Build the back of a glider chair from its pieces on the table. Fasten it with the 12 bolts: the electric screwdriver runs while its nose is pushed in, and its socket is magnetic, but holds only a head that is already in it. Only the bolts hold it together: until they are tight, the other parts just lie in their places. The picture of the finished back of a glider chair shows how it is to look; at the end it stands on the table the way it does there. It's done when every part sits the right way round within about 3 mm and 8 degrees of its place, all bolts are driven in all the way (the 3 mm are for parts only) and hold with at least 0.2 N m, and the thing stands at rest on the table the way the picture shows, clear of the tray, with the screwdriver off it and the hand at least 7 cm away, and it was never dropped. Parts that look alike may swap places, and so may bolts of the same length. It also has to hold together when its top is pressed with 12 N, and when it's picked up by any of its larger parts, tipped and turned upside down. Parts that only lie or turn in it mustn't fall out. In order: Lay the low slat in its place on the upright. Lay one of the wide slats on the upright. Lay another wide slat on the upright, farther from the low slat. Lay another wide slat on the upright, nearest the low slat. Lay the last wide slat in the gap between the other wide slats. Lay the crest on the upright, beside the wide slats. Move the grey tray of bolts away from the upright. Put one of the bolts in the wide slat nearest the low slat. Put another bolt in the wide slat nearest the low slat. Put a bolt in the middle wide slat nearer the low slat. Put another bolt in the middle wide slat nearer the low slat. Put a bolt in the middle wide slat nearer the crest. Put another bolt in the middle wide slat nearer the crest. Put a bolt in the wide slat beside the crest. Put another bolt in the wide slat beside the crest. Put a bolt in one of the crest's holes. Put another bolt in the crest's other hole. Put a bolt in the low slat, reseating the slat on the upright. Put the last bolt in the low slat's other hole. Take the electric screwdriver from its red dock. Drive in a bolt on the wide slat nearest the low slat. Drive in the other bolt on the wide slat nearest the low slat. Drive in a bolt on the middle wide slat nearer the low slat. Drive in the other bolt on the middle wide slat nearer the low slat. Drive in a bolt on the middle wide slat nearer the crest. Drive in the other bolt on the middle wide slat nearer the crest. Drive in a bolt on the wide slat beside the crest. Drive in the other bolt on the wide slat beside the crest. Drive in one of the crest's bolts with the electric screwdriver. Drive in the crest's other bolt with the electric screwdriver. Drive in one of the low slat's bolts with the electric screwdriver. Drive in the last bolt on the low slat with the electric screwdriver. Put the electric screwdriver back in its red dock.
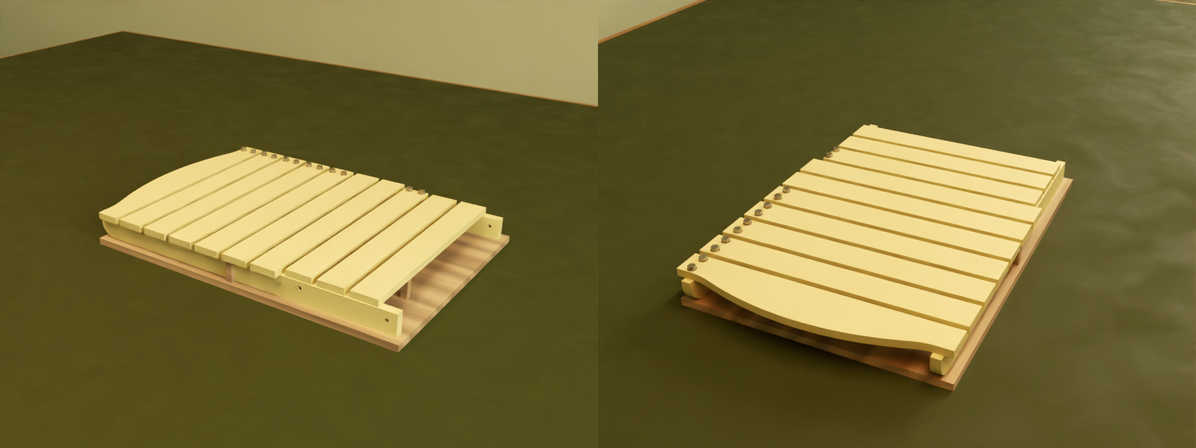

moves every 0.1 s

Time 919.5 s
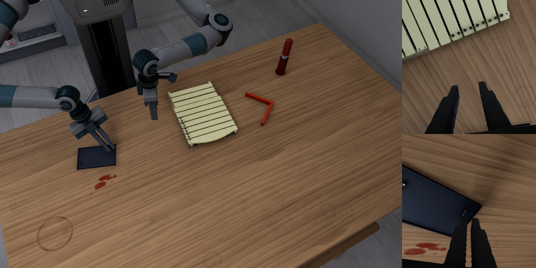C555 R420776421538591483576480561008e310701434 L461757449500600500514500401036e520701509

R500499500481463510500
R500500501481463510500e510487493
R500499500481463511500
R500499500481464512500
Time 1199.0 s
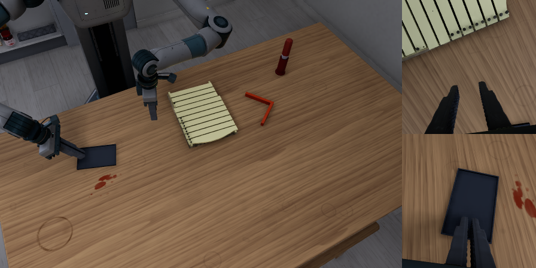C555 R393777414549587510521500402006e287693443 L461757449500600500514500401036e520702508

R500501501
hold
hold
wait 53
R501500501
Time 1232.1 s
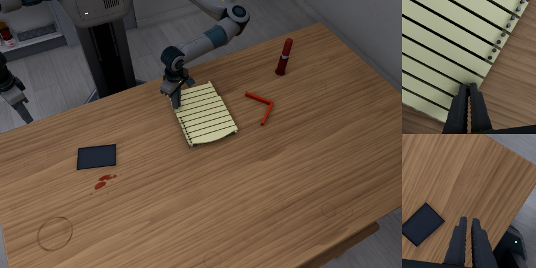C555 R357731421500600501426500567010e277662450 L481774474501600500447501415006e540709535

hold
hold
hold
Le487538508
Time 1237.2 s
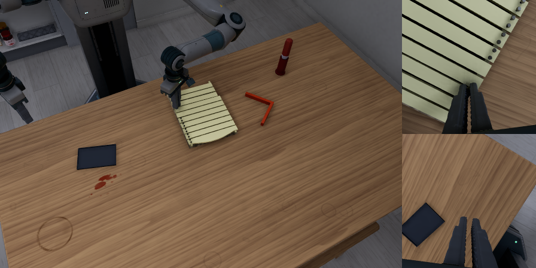C555 R357731421500600501426500567010e277661450 L481774474501600500447501415006e537718537

hold
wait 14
L500501501500500500506
hold
hold
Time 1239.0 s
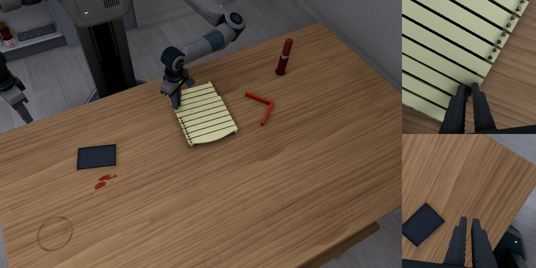C555 R357731421500600501426500567010e277661450 L481775474501600500447501415012e536719537

hold
hold
L501497501
L500496501
L500493501
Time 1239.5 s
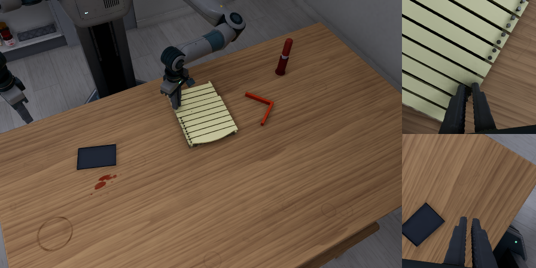C555 R357731421500600501426500567010e277661450 L481774474501600500447501415012e536718537

L500491502
L501484501e504488496
L501477501500500500524e507477494
L501468500e508469492
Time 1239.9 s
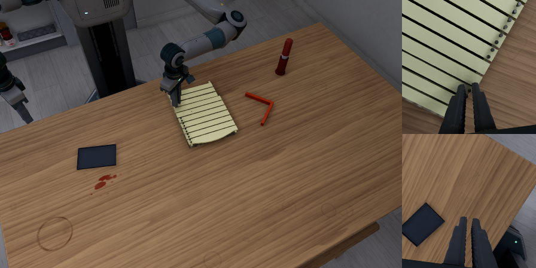C555 R357731421500600501426500567010e277662450 L481769474501600500447500415020e538714536

L501460501e510460490
L500457501e509460491
L500458502e507462492
L500465501e505467494
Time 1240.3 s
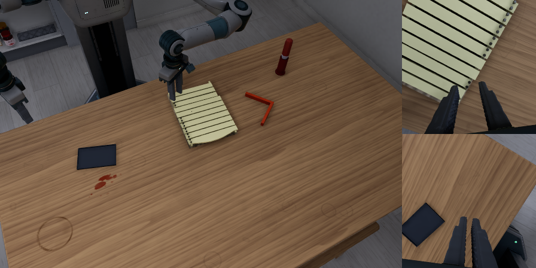C555 R357731421500600501426500567010e277661450 L481755474501600500447500415036e541700533

L500475502e504473496
L500485502
L500492501
hold
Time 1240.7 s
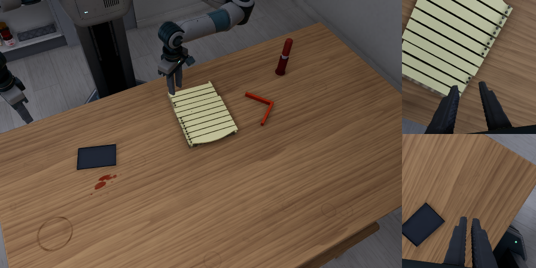C555 R357731421500600501426500567010e277661450 L481748474501600500447501415036e542693532

hold
hold
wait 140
L501498502500500500540
L504496504500499500500
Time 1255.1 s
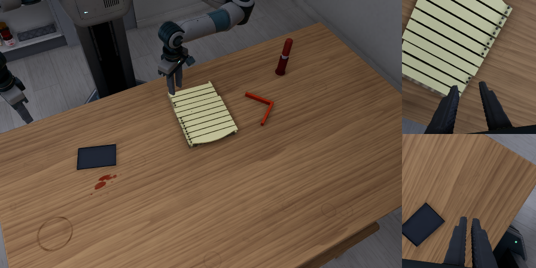C555 R357731421500600501426500567010e277661450 L481748474501600500447501415050e542693532

L509493506500497500500
L517488510500495500500
L525483514499492500500
L534478519499490500500
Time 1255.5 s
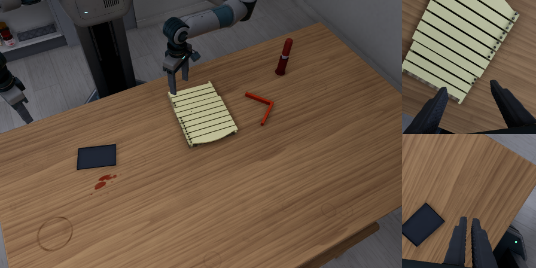C555 R357731421500600501426500567010e277661450 L486744476501600500452500412076e545691536

L541475522500487500500
L547474524500486500500
L550475525500484500500
L551477526500484500500e517483546
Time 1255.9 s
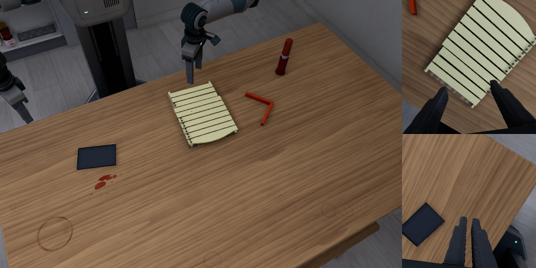C555 R357731421500600501426500567010e277661450 L502736484501600499467500405076e552686551

L551478527501484500500
L552479528501484500500
L552482528500483500500
L553483528500483500500
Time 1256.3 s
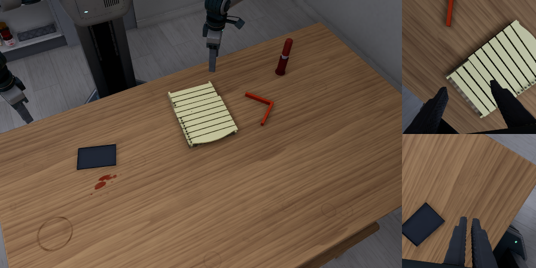C555 R357731421500600501426500567010e277661450 L521728494500600500487500401076e557681568

L554484528500483500500
L555484528500483500500
L556485528500483499500
L556487528500483499500
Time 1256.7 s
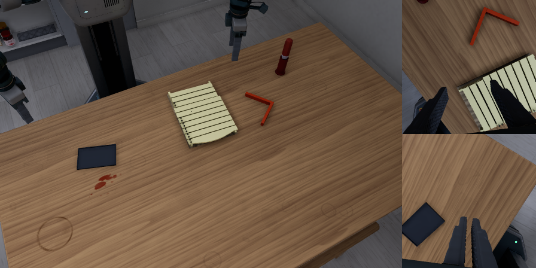C555 R357731421500600501426500567010e277661450 L540723503499600500509500400076e559678584

L557489527500483499500
L556490528500483499500
L555492530501483499500
L554494530501483499500
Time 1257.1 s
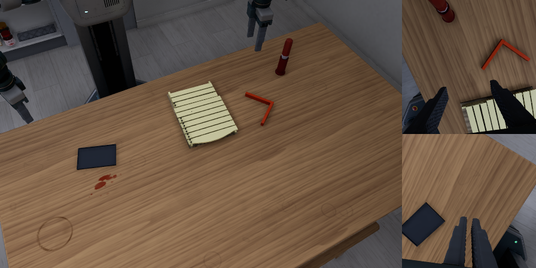C555 R357731421500600501426500567010e277661450 L561720513500600500530500405076e559676595

L554495528500482499500
L554497527500482499500
L554500528500483499500
L552503528500484499500
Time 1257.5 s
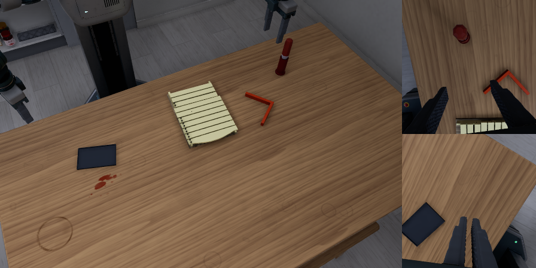C555 R357731421500600501426500567010e277661450 L581719523499600500550500413076e558676601

L550505528500484499500
L543506525500486499500
L536506520500489499500
L525505514500492499500
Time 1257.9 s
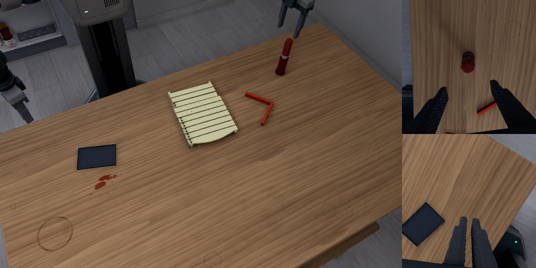C555 R357731421500600501426500567010e277661450 L597721532499600500564500424076e557676604

L516504509500495499500
hold
L502500502500499499500
hold
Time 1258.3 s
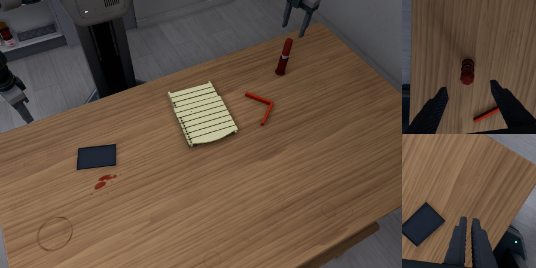C555 R357731421500600501426500567010e277661450 L602722534500600500568500427076e557676604

hold
hold
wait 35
L499499501500500500493
L500500501500498500500
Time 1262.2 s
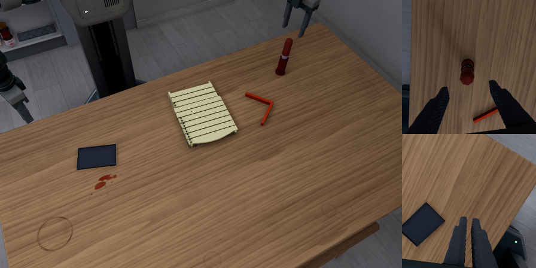C555 R357731421500600501426500567010e277661450 L601722534500600500568500427069e557676604

L500501501500496500493
L500504501500493500500
L500507502500491500493
L500511503500487500500
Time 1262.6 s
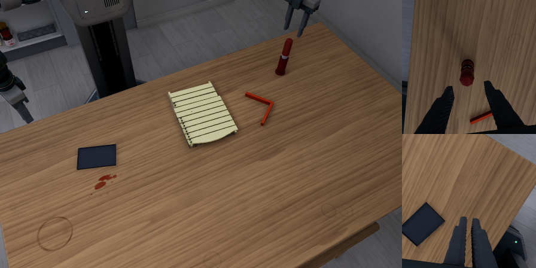C555 R357731421500600501426500567010e277661450 L602724535500600500573500432055e557676605

L500513504500484500497
L500517504500482500500
L500520503500483500500
L500524503500486500500
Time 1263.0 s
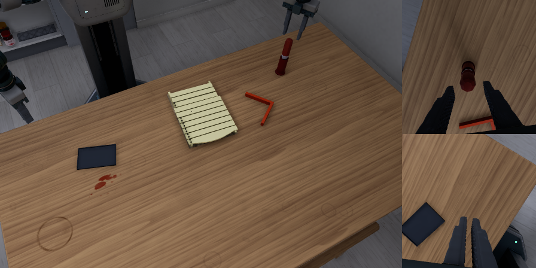C555 R357731421500600501426500567010e277661450 L602730536500600500586500448052e557678606

L500527503500489500500
L500531502500492500500
L499534501
L498536501e500505501
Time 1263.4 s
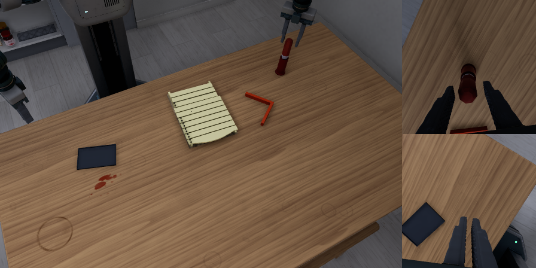C555 R357731421500600501426500567010e277661450 L603741536500600501591501458052e557680607

L498535501
L499530501
L499525500
L499519500
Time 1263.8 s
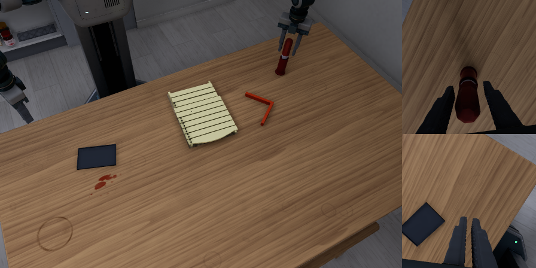C555 R357731421500600501426500567010e277661450 L603753536500600501591501458052e557682608

L499513501
L499507501
hold
hold
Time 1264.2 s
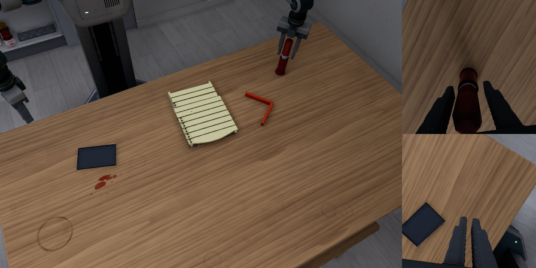C555 R357731421500600501426500567010e277661450 L603757536500600500591500458052e557683608

hold
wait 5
L499499501500500499460
L499499501500500499460
L499499501500500500465
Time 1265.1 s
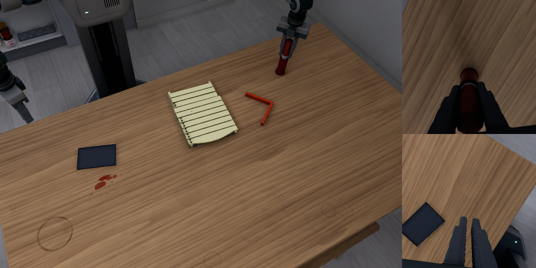C555 R357731421500600501426500567010e277661450 L602757536500600501591500458032e557683608

hold
hold
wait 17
L500497500
L500495500
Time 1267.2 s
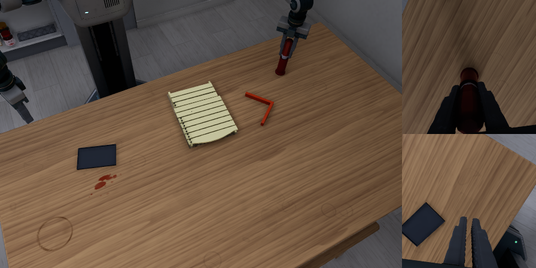C555 R357731421500600501426500567010e277661450 L602757536499600501591501458032e557683608

L500490499
L500485499
L499476500
L498469501
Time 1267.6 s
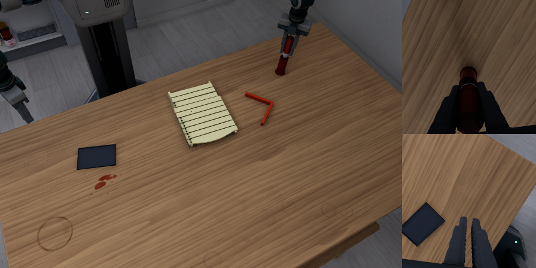C555 R358731421500600501426500567010e277661450 L602752536500600501591500458032e557682608

L499461501
L499456500
L498454499
L495454497500501500500
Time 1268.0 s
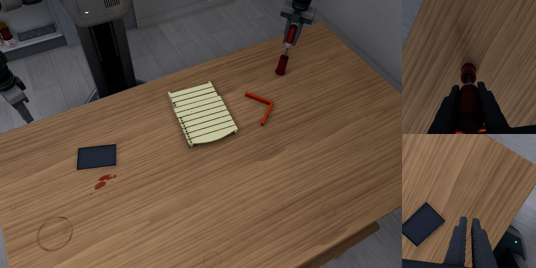C555 R358731421500600501426500567010e277661450 L602737536500600500591500458032e557679608

L489460494500504500500
L482467489500508499500
L471477483500513499500
L461486477500517500500
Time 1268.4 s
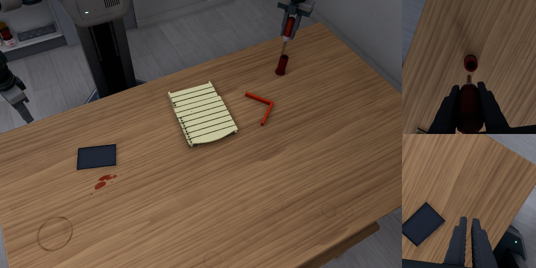C555 R358731421500600501426500567010e277661450 L595727531501600500586499448032e557677606

L454494471500521501500
L449499467500523501500e503500483
L447501466500525500500
L446501466500525500500
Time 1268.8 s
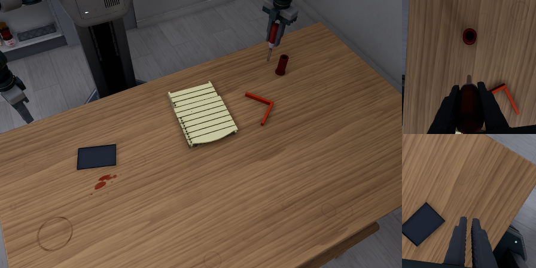C555 R358731421500600501426500567010e277661450 L577727519501600500567499426032e558677601

L444502468500525501500
L443503468500525501500
L443505467500525501500
L443506466499525500500e501504464
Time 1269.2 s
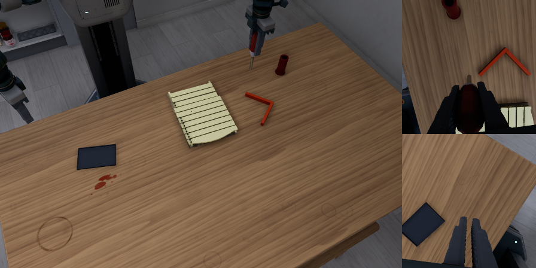C555 R357731421500600501426500567010e277661450 L557728507501600500541500409032e559679592

L443506465499525500500
L443505465499525500500
L444506466500525501500
L446507467500525501500
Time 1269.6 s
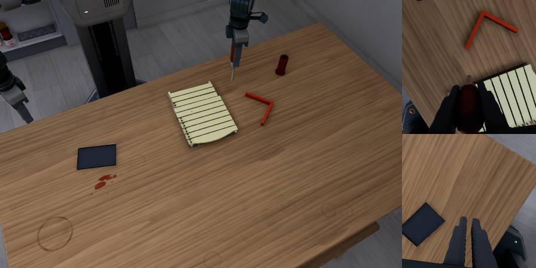C555 R357731421500600501426500567010e277661450 L537731494501600500511500401032e558681578

L447507468500525500500e493506452
L447507467500525500500
L446507466500525500500
L447507465500525500500
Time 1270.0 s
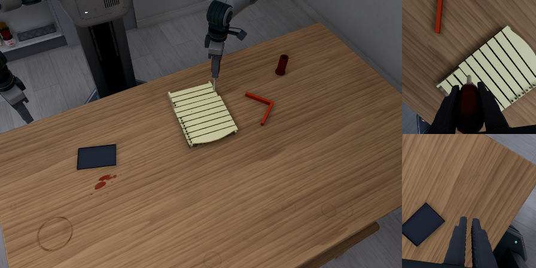C555 R357731421500600501426500567010e277661450 L518735482501600500479500402032e555683560

L447508466499524500500
L447508467499524500500
L447508469499524500500e478505450
L449510470500523500500
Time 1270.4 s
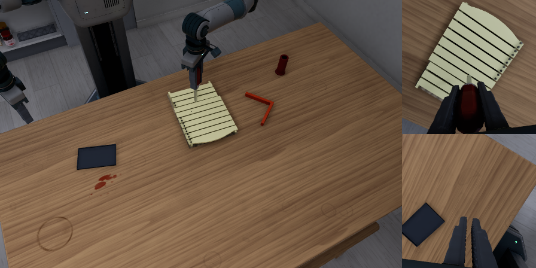C555 R357731421500600501426500567010e277661450 L499738470502600499451500413032e548686541

L456511474500520500500
L463513478500516501500
L474514485499512501500
L482514490499508501500
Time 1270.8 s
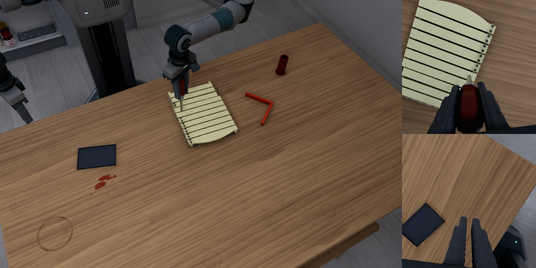C555 R357732421500600501426500567010e277661450 L487744462501600500435500424032e540689528

L491511494499504500500
L496508497
L499504500
hold
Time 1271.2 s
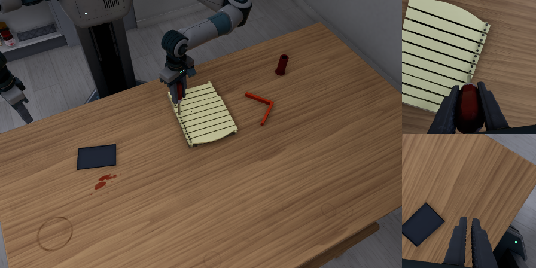C555 R357731421500600501426500567010e277661450 L485747461501600499433500425032e539691526

hold
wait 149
L500499501
L501500499
L503501496
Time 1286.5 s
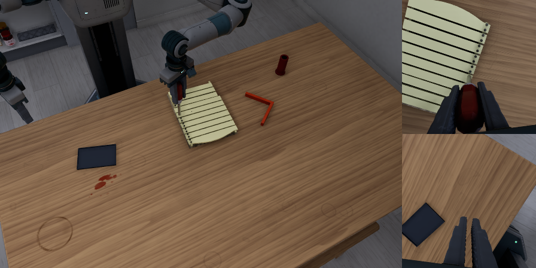C555 R357731421500600501426500567010e277662450 L485747460501600499433500425032e539691526

L503501494
L503500494
L502500496
L502500498
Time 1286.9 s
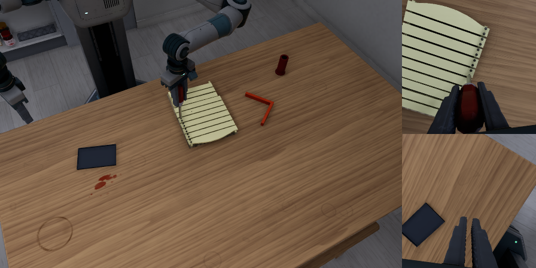C555 R357731421500600501426500567010e277662450 L486748458501600499433500425032e538691525

L501501500
L500501501
L500501502
L500501501
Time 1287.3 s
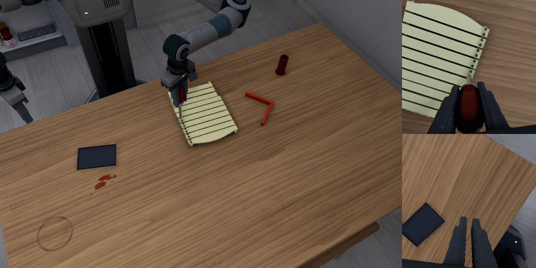C555 R357731421500600501426500567010e277662450 L486749458501600499433500425032e538692525

hold
hold
L500500502
hold
hold
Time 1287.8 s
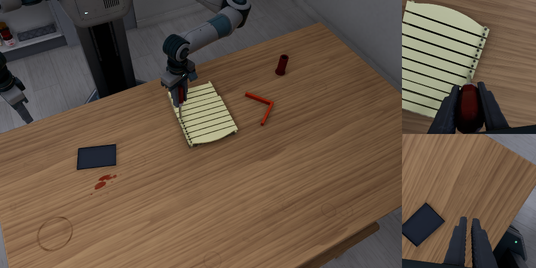C555 R357731421500600501426500567010e277662450 L486749458501600499433500425032e538692525

hold
hold
L501500501
hold
L500500502
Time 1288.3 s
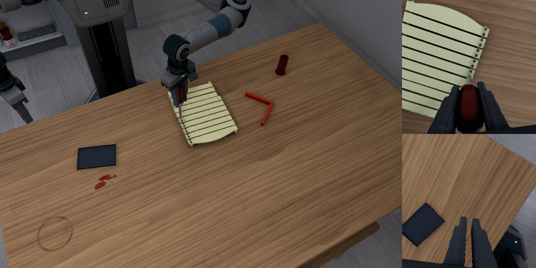C555 R357731421500600501426500567010e277662450 L486749458501600499433500425032e538692525

hold
hold
L500499501
hold
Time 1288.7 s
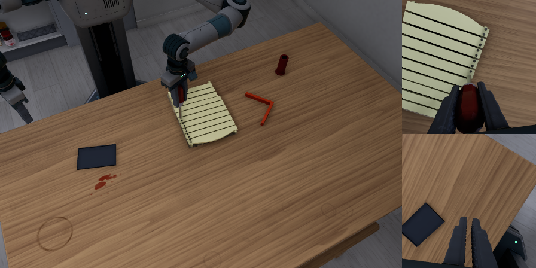C555 R357731421500600501426500567010e277662450 L486749458501600499433500425032e538692525

L500500501
hold
hold
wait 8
Le495519499
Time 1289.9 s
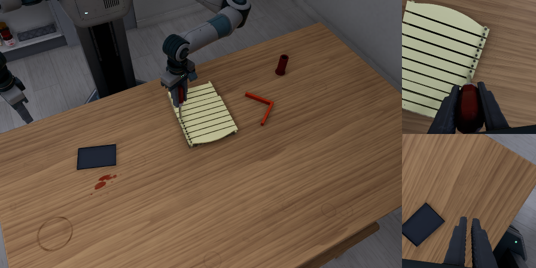C555 R357731421500600501426500567010e277662450 L486749458501600499433500425032e538692525

hold
hold
hold
hold
